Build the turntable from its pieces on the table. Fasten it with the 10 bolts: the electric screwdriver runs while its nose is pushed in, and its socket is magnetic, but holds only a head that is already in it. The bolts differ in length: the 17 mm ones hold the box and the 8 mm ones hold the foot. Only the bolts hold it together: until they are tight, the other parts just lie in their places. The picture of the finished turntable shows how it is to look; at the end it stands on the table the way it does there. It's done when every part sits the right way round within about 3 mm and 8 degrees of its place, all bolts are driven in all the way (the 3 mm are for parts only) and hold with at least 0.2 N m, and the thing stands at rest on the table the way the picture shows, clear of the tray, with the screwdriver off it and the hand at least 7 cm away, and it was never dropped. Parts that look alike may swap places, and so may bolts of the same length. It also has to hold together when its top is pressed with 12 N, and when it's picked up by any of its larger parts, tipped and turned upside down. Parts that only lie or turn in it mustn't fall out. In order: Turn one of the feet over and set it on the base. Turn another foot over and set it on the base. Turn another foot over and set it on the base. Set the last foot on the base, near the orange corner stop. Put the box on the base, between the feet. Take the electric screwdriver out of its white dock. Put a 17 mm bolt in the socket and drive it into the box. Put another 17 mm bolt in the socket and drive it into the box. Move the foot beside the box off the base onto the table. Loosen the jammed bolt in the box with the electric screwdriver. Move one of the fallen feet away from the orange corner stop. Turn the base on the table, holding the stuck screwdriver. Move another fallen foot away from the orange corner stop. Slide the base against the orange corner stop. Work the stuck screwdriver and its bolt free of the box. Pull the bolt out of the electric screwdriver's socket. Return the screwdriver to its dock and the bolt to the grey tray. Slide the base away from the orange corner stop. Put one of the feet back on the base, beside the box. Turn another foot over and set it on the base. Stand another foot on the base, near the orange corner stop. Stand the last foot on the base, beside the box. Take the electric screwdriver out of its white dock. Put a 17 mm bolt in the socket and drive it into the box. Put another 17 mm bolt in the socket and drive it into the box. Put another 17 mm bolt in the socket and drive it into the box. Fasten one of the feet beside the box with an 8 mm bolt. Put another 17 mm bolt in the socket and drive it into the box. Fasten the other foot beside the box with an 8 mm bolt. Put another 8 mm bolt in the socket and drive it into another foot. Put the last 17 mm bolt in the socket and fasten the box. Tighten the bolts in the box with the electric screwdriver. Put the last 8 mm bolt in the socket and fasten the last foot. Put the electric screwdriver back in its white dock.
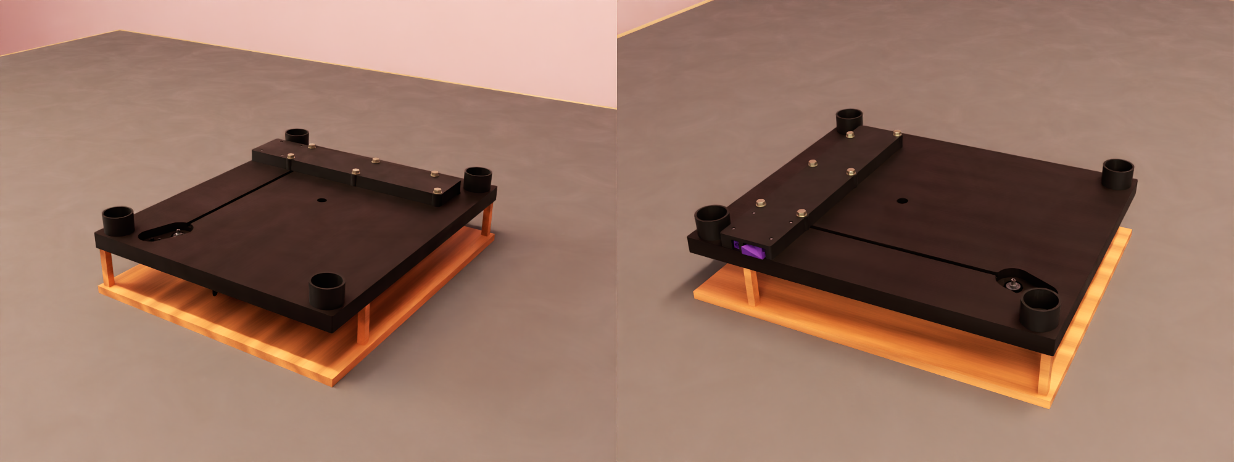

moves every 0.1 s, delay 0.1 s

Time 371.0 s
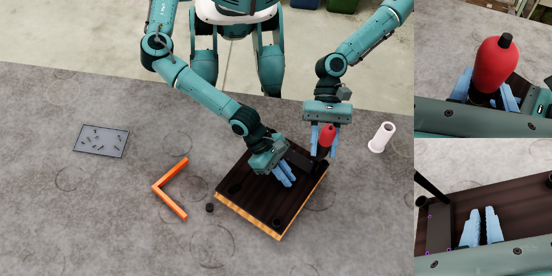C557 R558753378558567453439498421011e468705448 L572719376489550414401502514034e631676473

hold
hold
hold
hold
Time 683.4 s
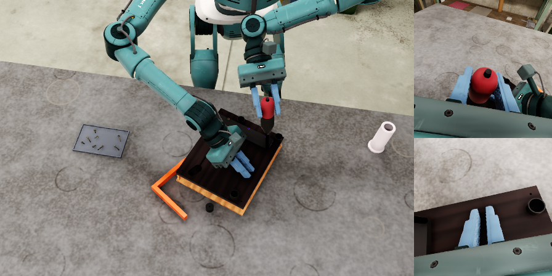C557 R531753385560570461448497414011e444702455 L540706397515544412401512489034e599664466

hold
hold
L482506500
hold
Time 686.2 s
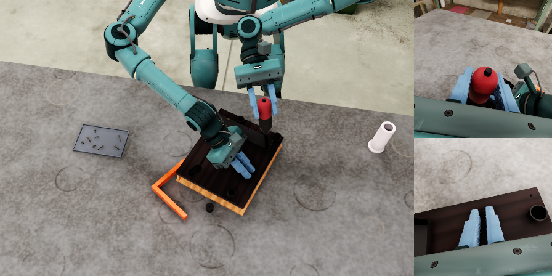C557 R531753385560570461448497414011e444702454 L539706397516542411402515490034e597663466

hold
L485506501502503502500
L484506500
hold
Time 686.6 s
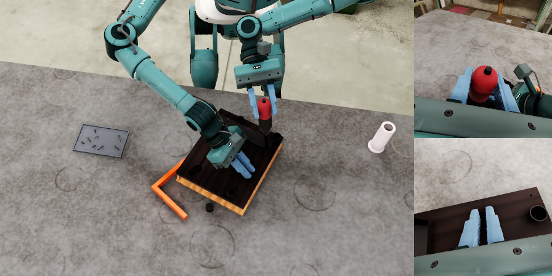C557 R531753385560570461448497415011e444702455 L538706397517542411402515489034e596663466

L484507500502503501500
L484507500502503500500
L484507500
L483507500
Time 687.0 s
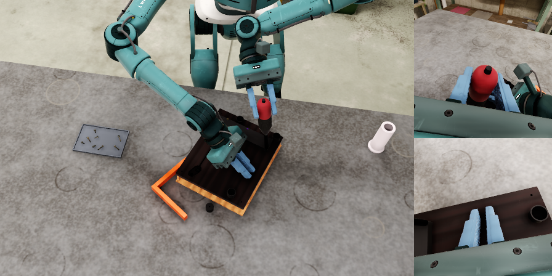C557 R531753385560570461448497414011e444702454 L538706397518542411402516488033e595663466

L483507500502504500500
hold
hold
hold
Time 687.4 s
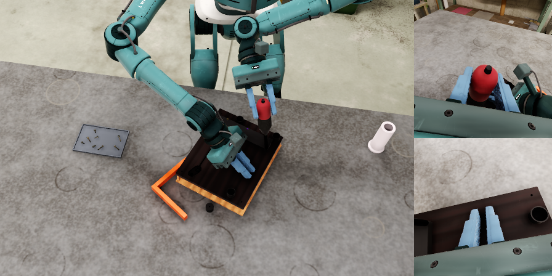C557 R531753385560570461448497414011e444702454 L538706397518541411402516488034e594663466

hold
hold
hold
hold
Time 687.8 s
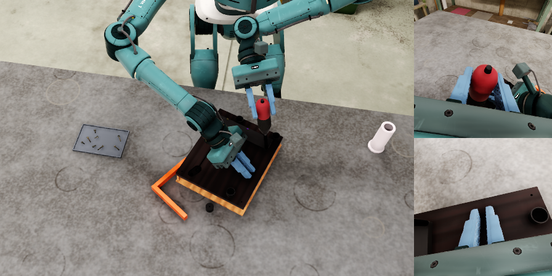C557 R531753385560570461448497414011e444702454 L538706397518541411402517489034e595663466

hold
hold
hold
hold
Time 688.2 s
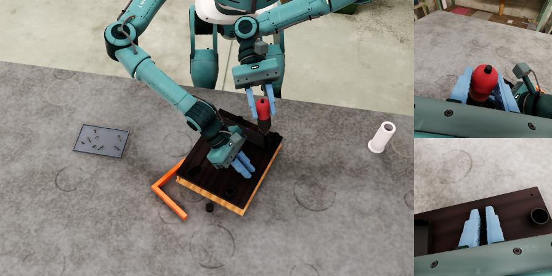C557 R531753385560570461448497414011e444702455 L538706397518542411402517488034e594663466

hold
hold
L484507500502503500500
hold
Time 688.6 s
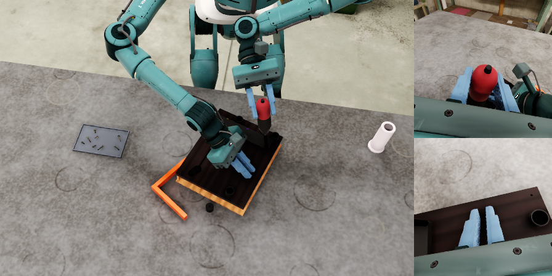C557 R531753385560570461448497414011e444702454 L538706397517541411402517489034e595663466

L483507500502504500500
hold
L484507500
hold
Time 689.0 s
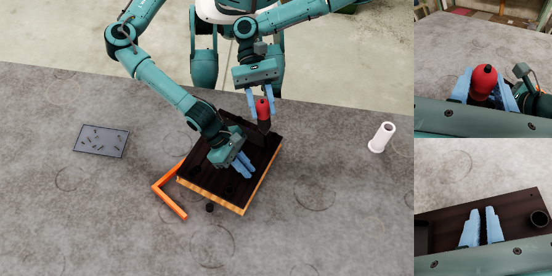C557 R531753385560570461448497414011e444702454 L537706397518541410402518489033e594663466

L484507500
hold
L484507500502504500500
hold
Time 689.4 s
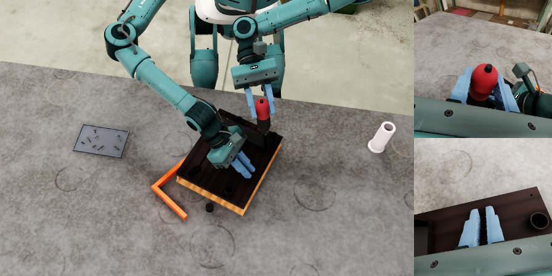C557 R531753385560570461448497414011e444702454 L537706397518541411402518488034e594663465

hold
hold
hold
hold
